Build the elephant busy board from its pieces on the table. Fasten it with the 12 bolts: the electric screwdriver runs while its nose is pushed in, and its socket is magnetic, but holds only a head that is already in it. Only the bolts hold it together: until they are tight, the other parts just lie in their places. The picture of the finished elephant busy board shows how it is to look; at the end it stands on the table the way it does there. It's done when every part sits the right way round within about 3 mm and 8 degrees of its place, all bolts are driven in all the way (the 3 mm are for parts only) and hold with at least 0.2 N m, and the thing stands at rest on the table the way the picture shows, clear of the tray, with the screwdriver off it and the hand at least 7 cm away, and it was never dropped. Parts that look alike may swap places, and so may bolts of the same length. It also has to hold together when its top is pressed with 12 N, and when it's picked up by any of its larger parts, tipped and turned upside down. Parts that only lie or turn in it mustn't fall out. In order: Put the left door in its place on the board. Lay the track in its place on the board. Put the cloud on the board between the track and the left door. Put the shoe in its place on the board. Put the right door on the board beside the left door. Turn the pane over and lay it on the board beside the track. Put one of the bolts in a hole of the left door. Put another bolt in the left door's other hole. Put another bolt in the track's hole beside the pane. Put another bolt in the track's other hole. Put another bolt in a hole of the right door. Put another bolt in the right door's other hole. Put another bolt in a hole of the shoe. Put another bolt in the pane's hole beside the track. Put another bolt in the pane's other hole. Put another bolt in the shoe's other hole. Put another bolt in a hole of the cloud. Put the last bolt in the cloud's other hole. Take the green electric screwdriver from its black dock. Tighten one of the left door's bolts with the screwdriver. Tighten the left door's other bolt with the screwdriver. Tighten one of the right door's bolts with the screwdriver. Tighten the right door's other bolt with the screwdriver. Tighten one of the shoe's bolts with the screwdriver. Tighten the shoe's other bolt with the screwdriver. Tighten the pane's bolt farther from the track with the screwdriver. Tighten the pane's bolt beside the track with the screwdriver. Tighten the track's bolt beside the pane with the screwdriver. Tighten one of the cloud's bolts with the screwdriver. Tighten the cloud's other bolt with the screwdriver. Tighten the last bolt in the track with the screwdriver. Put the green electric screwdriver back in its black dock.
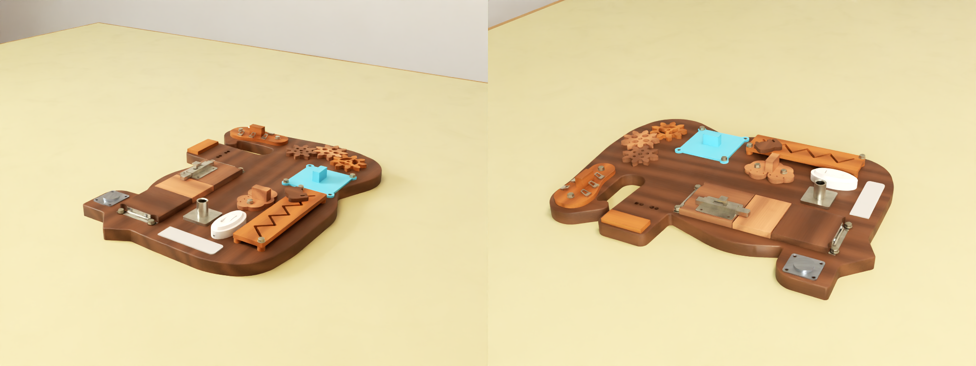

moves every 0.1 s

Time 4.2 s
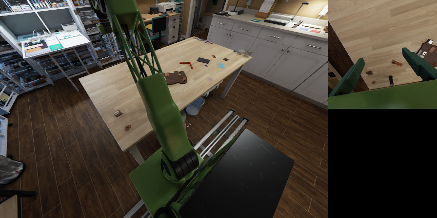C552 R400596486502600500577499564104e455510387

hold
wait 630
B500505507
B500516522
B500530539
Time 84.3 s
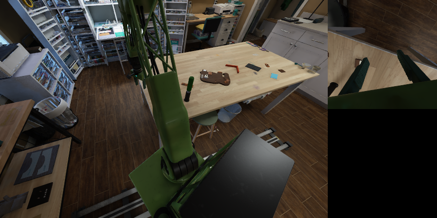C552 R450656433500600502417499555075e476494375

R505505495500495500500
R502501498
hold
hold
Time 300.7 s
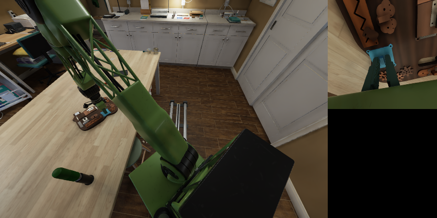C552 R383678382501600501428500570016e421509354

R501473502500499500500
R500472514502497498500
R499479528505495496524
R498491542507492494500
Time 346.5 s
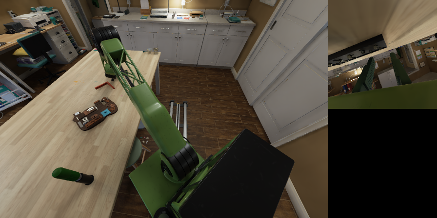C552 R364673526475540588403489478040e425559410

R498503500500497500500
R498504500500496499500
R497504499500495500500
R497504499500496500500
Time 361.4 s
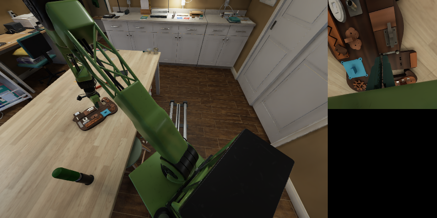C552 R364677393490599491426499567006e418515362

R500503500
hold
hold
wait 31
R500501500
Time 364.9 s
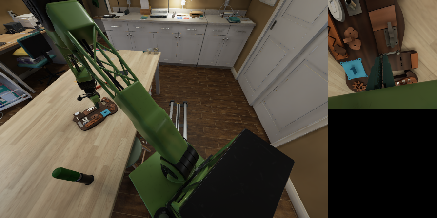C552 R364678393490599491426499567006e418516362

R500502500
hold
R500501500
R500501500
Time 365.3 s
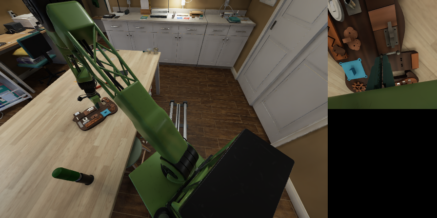C552 R364679393490599491426499567006e418516362

R500502500
R500502500
R500502500
R500502500
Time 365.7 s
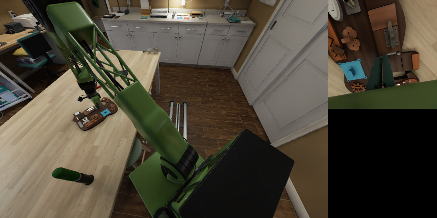C552 R364680393490599491426499567006e417517362

R500502500
R500502500
R500502500
hold
R500502500
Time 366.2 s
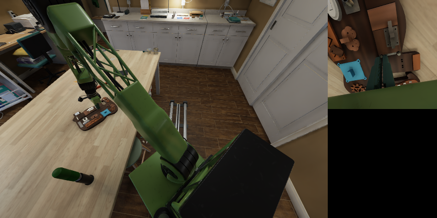C552 R364680393490599491426499567006e417517363

hold
R500500500
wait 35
R500501500
hold
R500501501
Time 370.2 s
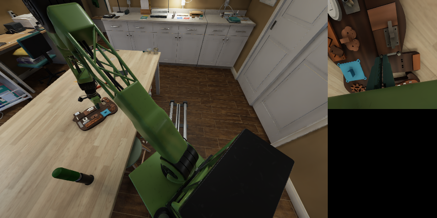C552 R364680393490599491426499567006e417517363

hold
hold
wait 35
R500501500500500500514
R500501500500500500506
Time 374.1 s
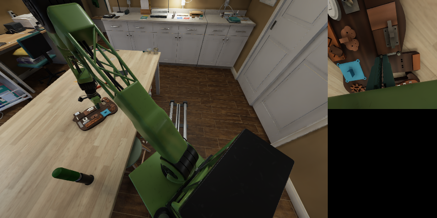C552 R364680394490599491426499567010e417518363

hold
hold
hold
hold
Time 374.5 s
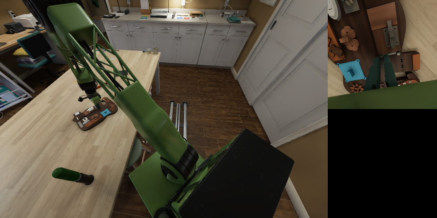C552 R364680394490599491426499567012e417518363

hold
hold
hold
hold
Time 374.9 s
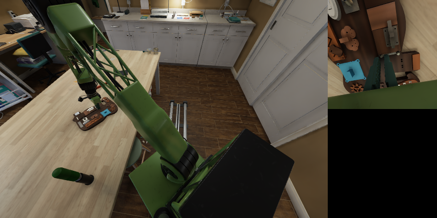C552 R364680394490599491426499567012e417518363

hold
hold
hold
hold
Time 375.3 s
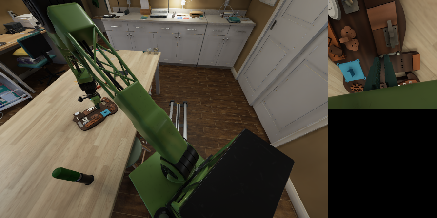C552 R364680394490599491426499567012e417518363

hold
hold
hold
hold
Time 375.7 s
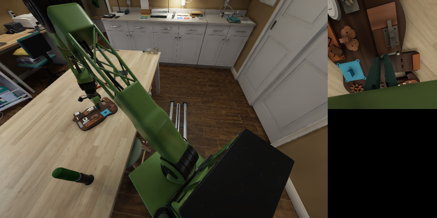C552 R364680394490599491426499567012e417518363

hold
hold
hold
hold
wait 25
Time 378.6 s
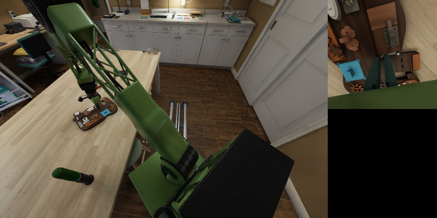C552 R364680394490599491426499567012e417518363

R500496500
R500488500
R500480500
R500476500
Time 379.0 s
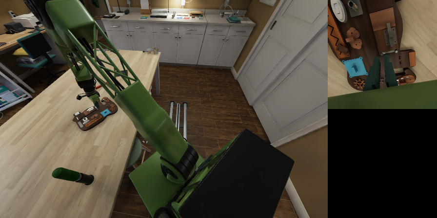C552 R364676394490599491426499567012e419515361

R500479500
R500484500
R500492500
R500496500
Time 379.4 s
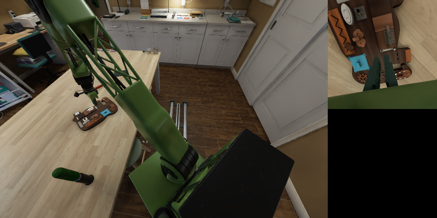C552 R364669394490599491426499567012e422510359

hold
hold
hold
B502498502
B507491508
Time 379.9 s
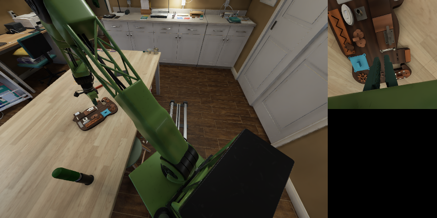C552 R364668394490599491426499567012e423510358

B516482516
B525473524
B531464531
B536457537
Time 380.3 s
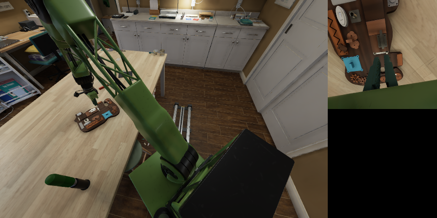C552 R364668394490599491426499567012e423510357

B539452541
B539448543
B537447543
B534448541
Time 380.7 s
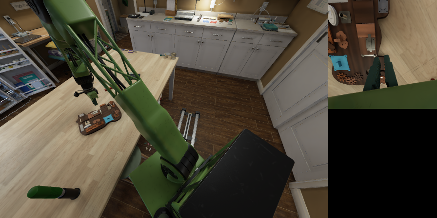C552 R364668394490599491426499567012e423510357

B529452537
B523459532
B518467526
B512477518
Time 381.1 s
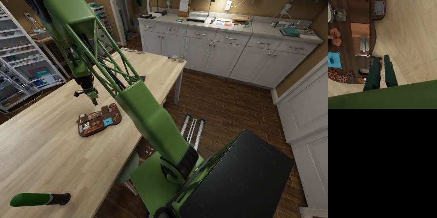C552 R364668394490599491426499567012e423510358

B506488509
hold
hold
hold
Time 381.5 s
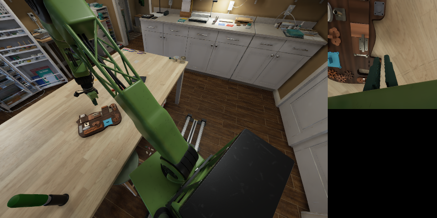C552 R364668394490599491426499567012e423510359

hold
hold
hold
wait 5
R505501509503499498500
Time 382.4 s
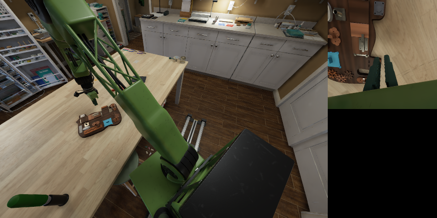C552 R364668394490599491426499567012e423510358

R512502522506497496500
R519502534510494495500
R523503542513493493528
R524503544515493493500
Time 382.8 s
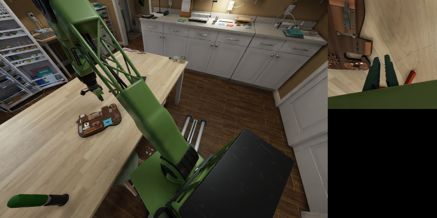C552 R373669409499600506420496560021e424511362

R523504545515492493500
R523503543514492493500
R521504541514493494500
R521503539514493495500
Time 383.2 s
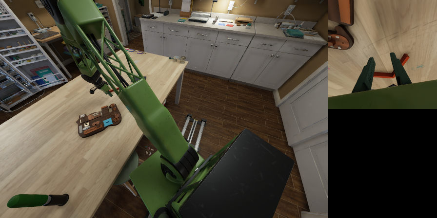C552 R382671427506596526414492550040e426513366

R520502537513493496500
R519502536512494496500
R518502536512494496500
R517501535513494496500
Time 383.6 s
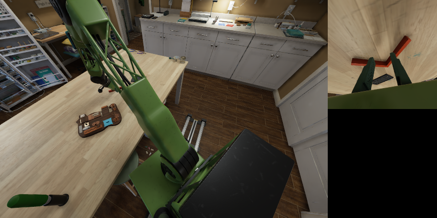C552 R390672442508590543409490540040e428515372

R517501533512494496500
R517501534512493497500
R518501535512493497500
R517501534512493497500
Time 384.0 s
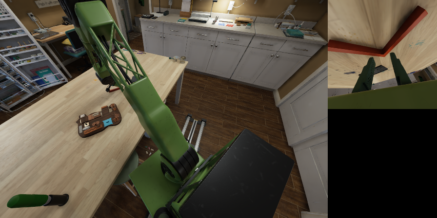C552 R398672456508581558405488529040e431518378

R518501535513493498500
R519502537514493498500
R519503539514492498500
R521503542515491498500
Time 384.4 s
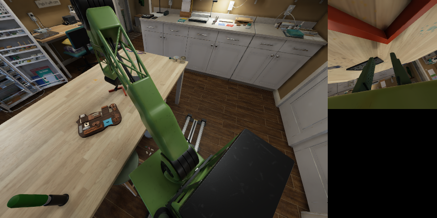C552 R406673472503569573402487515040e434523387

R524502544516490498500
R523502543516490498500
R520501540515492499500
R515500531512494499500
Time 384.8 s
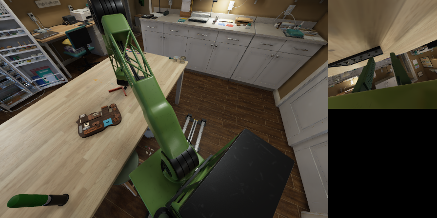C552 R415673489494552585401488500040e441531400

R510501521508495499500
R505500510
R502500503502499500500
R500499500
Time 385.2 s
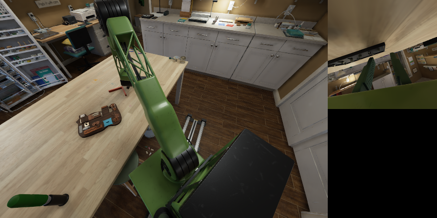C552 R417673493491547588401489496040e444534404

hold
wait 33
R500501500500500500470
R500503500
R500505501500501501500
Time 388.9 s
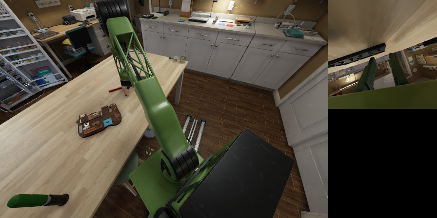C552 R417674493491547588401489496027e443535405

R500507501
R500508501
R500507500
R500504500
